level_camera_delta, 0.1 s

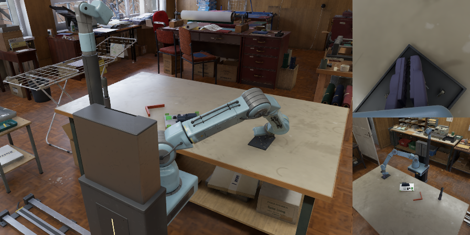R 451 760 1335, -16 65 74, 98 0 21, 6. Base. Camera 1543, -1 44 90, 100 2 0

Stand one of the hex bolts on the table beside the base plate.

R479488512489504499495 B500500500
